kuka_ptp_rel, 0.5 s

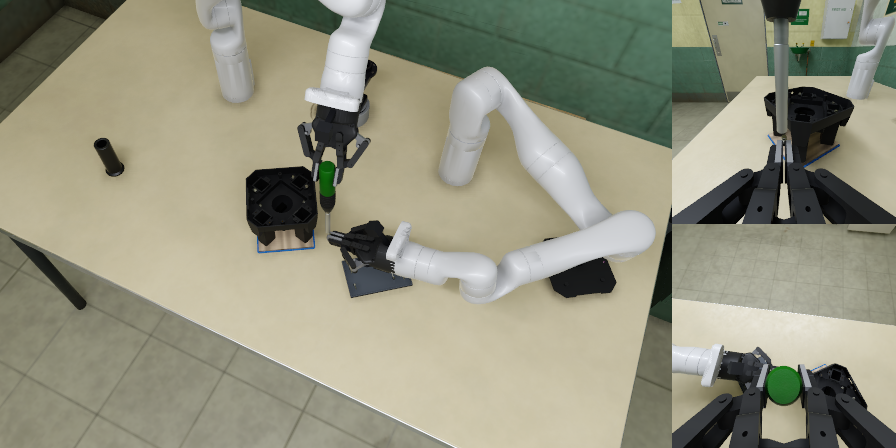R joints 43 32 -39 68 50 77 105, 444 147 1125, 52 7 -85, 14 -99 0, 31. L joints -64 101 -82 110 28 43 81, 446 173 892, 0 -98 -22, -100 0 0, 2. Camera 1017 433 1987, -47 -22 -85, -43 90 1

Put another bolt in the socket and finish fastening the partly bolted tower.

R: GRIP(0.0)
L: PTP_REL {A1 0.36, A2 -0.31, A3 -0.29, A4 -0.12, A5 -0.22, A6 -0.12, A7 -0.25}
L: GRIP(0.0)
